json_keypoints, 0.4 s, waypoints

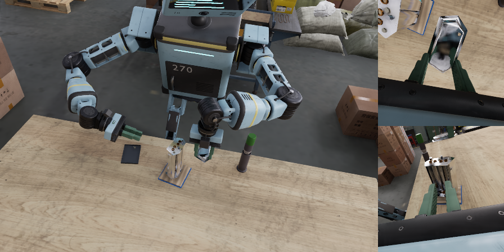R 468 -152 195, 0 97 -24, 100 0 0, 16. L 524 118 220, 0 0 -100, 2 100 0, 43. Base. Camera 1243 134 1007, -73 -8 -67, -18 98 8
{"right": {"points": [468.9, -268.9, 224.2, 450.3, -152.5, 195.2, 486.6, -152.4, 195.1]}, "left": {"points": [523.5, 118.2, 340.0, 524.3, 149.9, 220.1, 523.2, 86.8, 220.0]}, "base": [0.0, 0.0, 0.000]}

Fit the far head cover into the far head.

{"right": {"points": [468.7, -269.0, 224.0, 450.2, -152.6, 195.1, 486.4, -152.5, 195.1]}, "left": {"points": [498.3, 49.8, 339.1, 503.8, 76.1, 219.1, 492.9, 22.9, 219.2]}, "base": [0.2, -0.1, 0.000]}
